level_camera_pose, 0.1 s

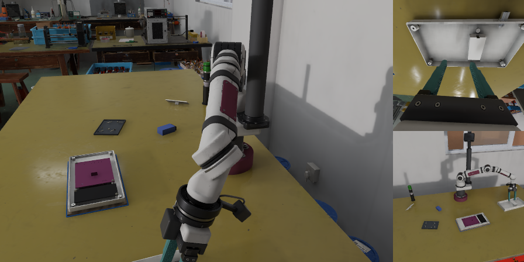R -48 454 402, -32 94 -6, 24 1 -97, 57. Camera 1303, 0 41 91, 100 0 0
R488613350468594494524501403057

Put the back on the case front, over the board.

R494614342468594489532500405057
